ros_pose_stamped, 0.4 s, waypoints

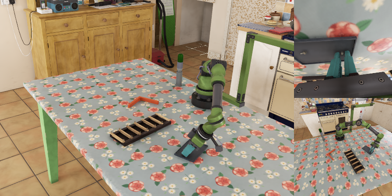R 448 328 20, 25 -44 -86, 87 50 0, 13. Camera 1245 1129 814, -53 -73 -43, -82 58 2
pose: {position: {x: 0.4482, y: 0.3276, z: 0.0204}, orientation: {x: 0.483, y: 0.835, z: -0.131, w: 0.227}}
gripper: {position: 0.0132}

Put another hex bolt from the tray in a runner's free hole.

pose: {position: {x: 0.4469, y: 0.3309, z: 0.0217}, orientation: {x: 0.466, y: 0.792, z: -0.201, w: 0.339}}
